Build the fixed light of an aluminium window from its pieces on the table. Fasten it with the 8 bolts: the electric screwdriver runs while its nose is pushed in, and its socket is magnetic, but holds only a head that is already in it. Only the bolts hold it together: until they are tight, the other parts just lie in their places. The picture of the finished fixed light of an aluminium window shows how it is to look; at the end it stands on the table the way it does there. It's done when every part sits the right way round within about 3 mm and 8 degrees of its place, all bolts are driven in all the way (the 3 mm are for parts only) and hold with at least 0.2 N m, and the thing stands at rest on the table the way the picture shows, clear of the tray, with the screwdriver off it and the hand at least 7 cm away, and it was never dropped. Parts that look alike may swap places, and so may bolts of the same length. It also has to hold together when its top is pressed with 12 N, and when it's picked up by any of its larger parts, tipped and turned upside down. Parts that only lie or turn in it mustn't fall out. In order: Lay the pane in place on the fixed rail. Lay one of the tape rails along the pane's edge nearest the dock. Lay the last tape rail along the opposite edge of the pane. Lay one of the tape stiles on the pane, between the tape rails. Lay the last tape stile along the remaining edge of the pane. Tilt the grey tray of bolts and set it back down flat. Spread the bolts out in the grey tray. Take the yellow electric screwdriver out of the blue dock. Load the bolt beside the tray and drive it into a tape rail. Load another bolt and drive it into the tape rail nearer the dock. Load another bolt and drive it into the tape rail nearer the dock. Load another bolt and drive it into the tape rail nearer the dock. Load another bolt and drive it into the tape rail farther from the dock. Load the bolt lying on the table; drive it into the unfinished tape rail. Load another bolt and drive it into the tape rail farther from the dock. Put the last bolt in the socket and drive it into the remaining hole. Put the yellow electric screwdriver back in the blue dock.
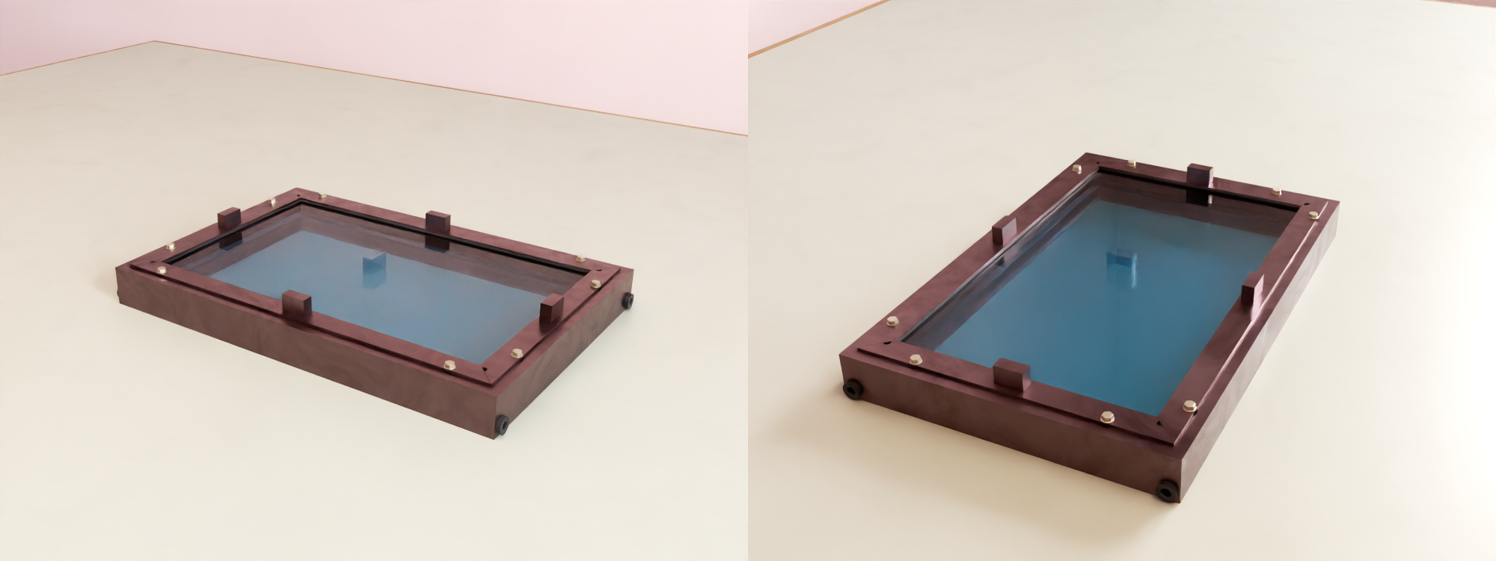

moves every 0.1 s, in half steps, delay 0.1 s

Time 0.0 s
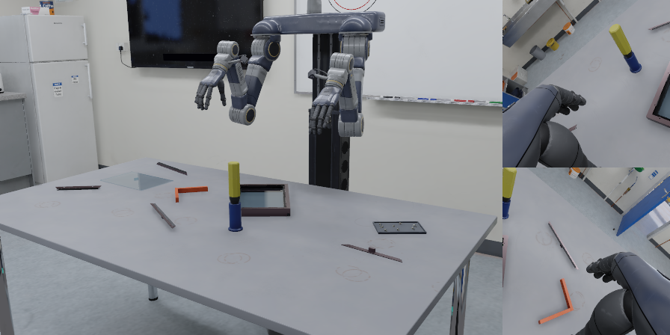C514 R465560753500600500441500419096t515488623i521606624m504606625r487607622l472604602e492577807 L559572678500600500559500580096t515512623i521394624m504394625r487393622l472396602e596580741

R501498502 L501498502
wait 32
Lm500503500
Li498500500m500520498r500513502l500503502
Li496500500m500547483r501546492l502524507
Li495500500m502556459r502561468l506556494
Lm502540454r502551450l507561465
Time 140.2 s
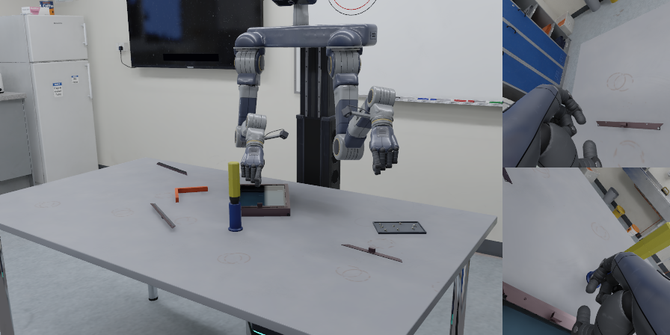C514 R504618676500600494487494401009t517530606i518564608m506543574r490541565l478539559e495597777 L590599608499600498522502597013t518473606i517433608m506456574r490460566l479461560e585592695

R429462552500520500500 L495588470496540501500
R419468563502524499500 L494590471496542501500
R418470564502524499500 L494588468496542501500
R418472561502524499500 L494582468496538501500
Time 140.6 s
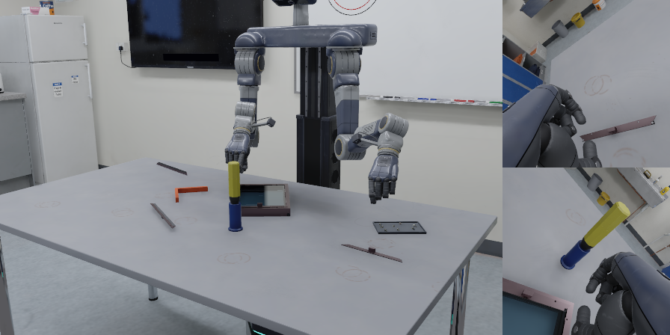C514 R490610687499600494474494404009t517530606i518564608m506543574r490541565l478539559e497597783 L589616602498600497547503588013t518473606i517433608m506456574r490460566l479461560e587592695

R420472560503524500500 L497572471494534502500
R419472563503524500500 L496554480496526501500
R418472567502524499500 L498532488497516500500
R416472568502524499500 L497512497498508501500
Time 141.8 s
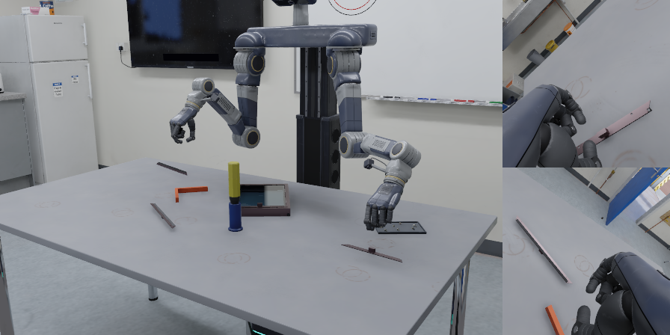C514 R435592727499600498427498431009t517530606i518564608m506543574r490541565l478539559e495597781 L588632595495600496567506574013t518473606i517433608m506456574r490460566l479461560e590589688

R418470561500524500500
R418470561501526502500
R417468562503526500500e433482483
R418466561502524499500
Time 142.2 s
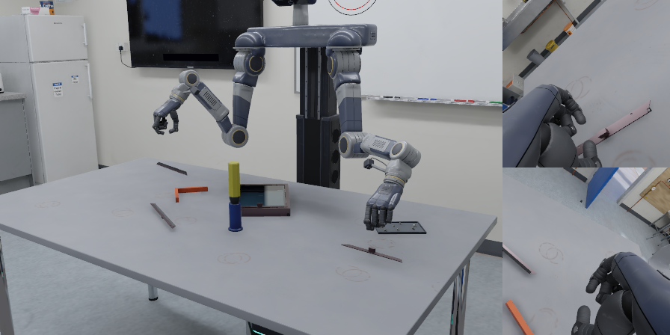C514 R415584741500600499414499448009t517530606i518564608m506543574r490541565l478539559e480594774 L588632595495600496567506574013t518473606i517433608m506456574r490460566l479461560e590589688

R417468560502524499500
R421472556503522500500
R433476551501520502500
R451482538501516502500
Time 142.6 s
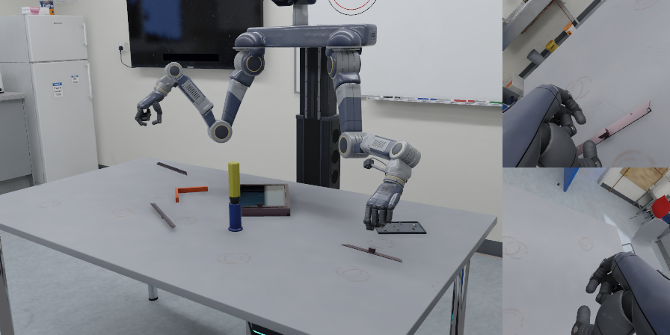C514 R399579752501600500408500462009t517530606i518564608m506543574r490541565l478539559e469589772 L588632595495600496567506574013t518473606i517433608m506456574r490460566l479461560e590589688

R468488527500510500500
R486494514
hold
R501498502
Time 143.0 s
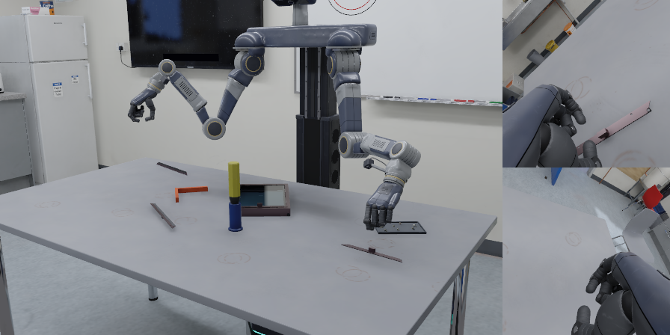C514 R393577757501600499405501467009t517530606i518564608m506543574r490541565l478539559e463586772 L588632596495600495567506574013t518473606i517433608m506456574r490460566l479461560e590589688

hold
hold
R501500502
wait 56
L501502502
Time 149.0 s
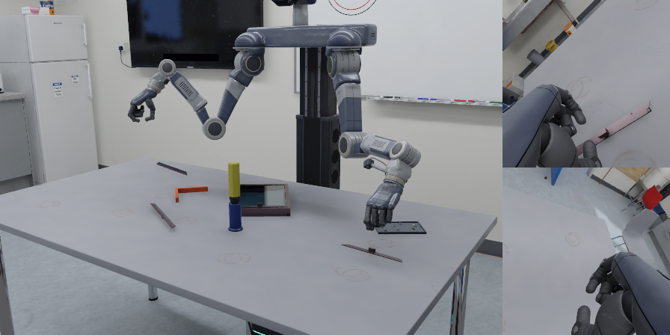C514 R393577757501600500405500467009t517530606i518564608m506543574r490541565l478539559e463586772 L588632595495600496567506574013t518473606i517433608m506456574r490460566l479461560e590589688

L497514497
L492528491
L487542485499500498500
L486550483499498498500
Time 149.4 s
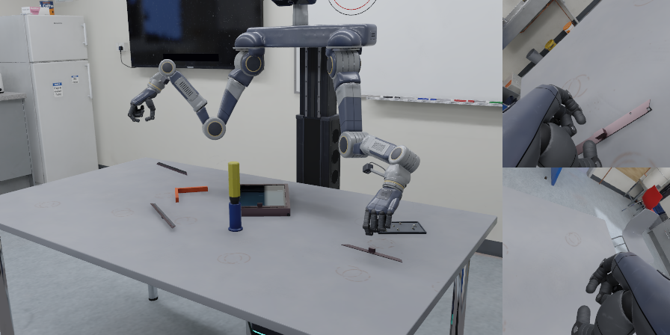C514 R393577757501600500405500467009t517530606i518564608m506543574r490541565l478539559e463586772 L586636594496600496567506574013t518473606i517433608m506456574r490460566l479461560e590589688

L491544489
L497532497
L500522500
L500518500
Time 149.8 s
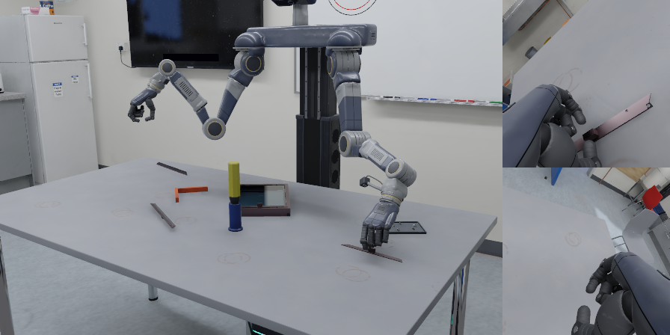C514 R393577757501600500405500467009t517530606i518564608m506543574r490541565l478539559e463586772 L585645592496600496567506574013t518473606i517433608m506456574r490460566l479461560e589587685

hold
L501502502
hold
hold
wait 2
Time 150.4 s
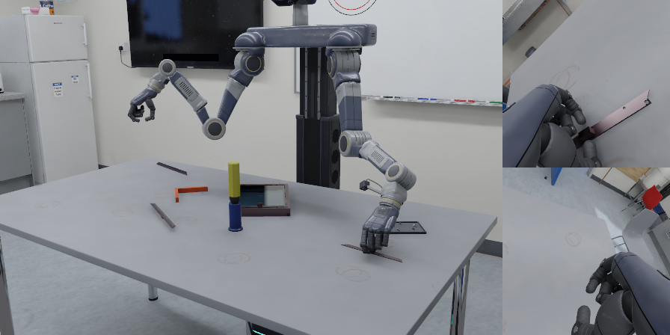C514 R393577757501600500405500467009t517530606i518564608m506543574r490541565l478539559e463586772 L585647591496600495567506574013t518473606i517433608m506456574r490460566l479461560e589587685

hold
L500500503
Lt500495500i501505500
hold
Li501505500
Lt500498500i500505500
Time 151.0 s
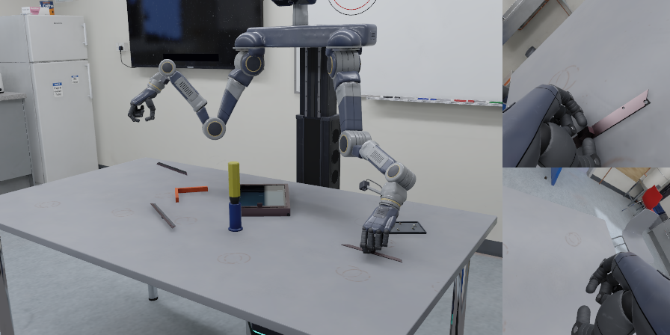C514 R393577757501600500405500467009t517530606i518564608m506543574r490541565l478539559e463586772 L585647592496600495567506574007t518469606i518437608m506456574r490460566l479461560e589587685

Lt500499500i500505500
Lt500499500i500505500
Lt500497500i501506500
Lt500496500i501506500
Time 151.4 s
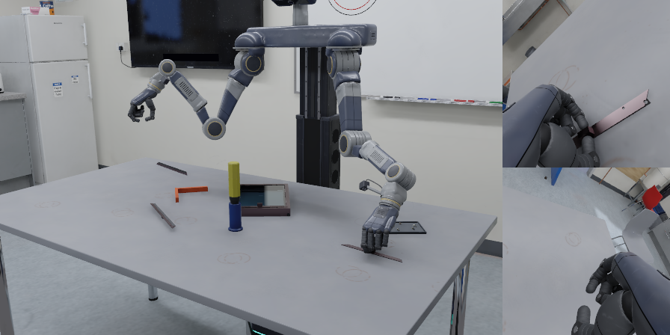C514 R393577757501600500405500467009t517530606i518564608m506543574r490541565l478539559e463586772 L585647592496600495567506574003t518467606i518443608m506456574r490460566l479461560e589587685

Lt500496500i501506499
Lt500501499i500502498
L501500502t500500499i500502498m500500498r500500498l500500499
Lt500499498m500500497l500500498
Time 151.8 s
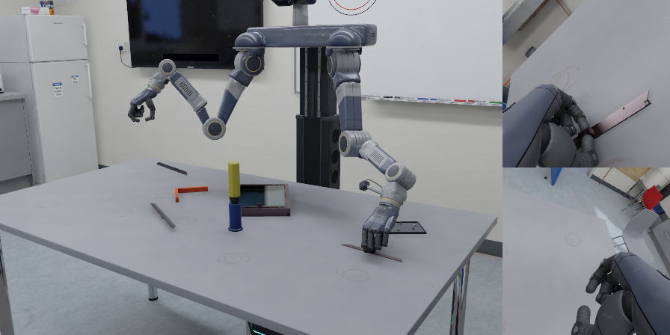C514 R393577757501600500405500467009t517530606i518564608m506543574r490541565l478539559e463586772 L585647592496600495567506574000t517466607i519446608m506456574r490460566l479461559e589587685

Lt500497499m500500497r500500497l500500497
Lm500500497
Li500502499r500499498l500499498
hold
hold
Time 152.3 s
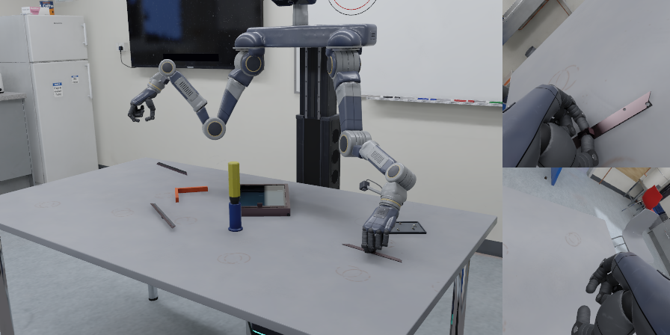C514 R393577757501600500405500467009t517530606i518564608m506543574r490541565l478539559e463586772 L585648591496600495567506574000t518465606i519446608m506456569r490459562l479460556e589587685

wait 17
Lt501498499
hold
hold
hold
hold
hold
hold
hold
hold
hold
L500488503
L500474503
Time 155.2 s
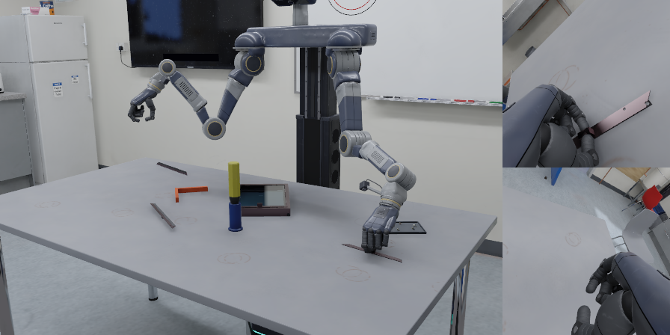C514 R393577757501600500405500467009t517530606i518564608m506543574r490541565l478539559e463586772 L585648591496600495567506574000t518465606i519446608m506456569r490459562l479460556e589587685

L500452503
L501430502
L501414502
L498404504500502500500
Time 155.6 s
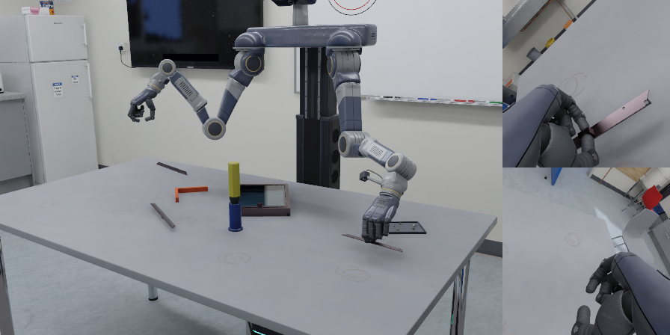C514 R393577757501600500405500467009t517530606i518564608m506543574r490541565l478539559e463586772 L585635592496600495567506574000t518465606i519446608m506456569r490459562l479460556e589588686

L487412524501512502500t500498499
L474428553501524502500
L464458578500534500500
L457486591500542500500
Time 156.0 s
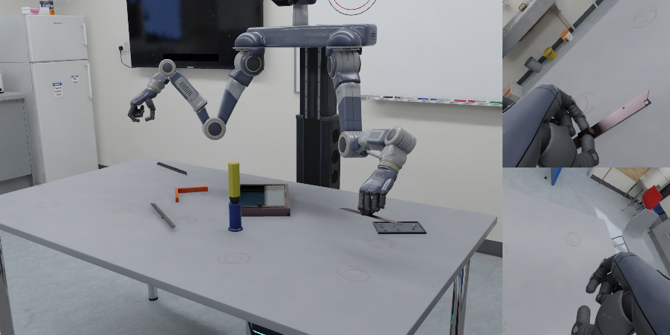C514 R393577757501600500405500467009t517530606i518564608m506543574r490541565l478539559e463586772 L582619597496600495573507568000t518465606i519446608m506456569r490459562l478460556e589588687

L455502598503544500500
L456506600503544500500
L456508600501544502500
L458506599501546502500
